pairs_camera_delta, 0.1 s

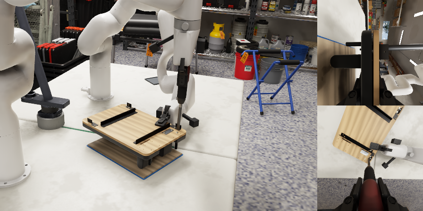R 76 -90 1013, -3 89 46, 20 -44 87, 34. L 9 73 1137, -39 37 -84, 4 -91 -42, 24. Camera 610, 5 -91 -40

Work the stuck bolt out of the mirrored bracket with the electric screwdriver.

R: position x=-1 y=+3 z=-2 rotation rx=+0.9 ry=-11.2 rz=-5.4 grip=-33 | L: position x=+0 y=+6 z=+6 rotation rx=+1.9 ry=-0.2 rz=-0.6 grip=-24
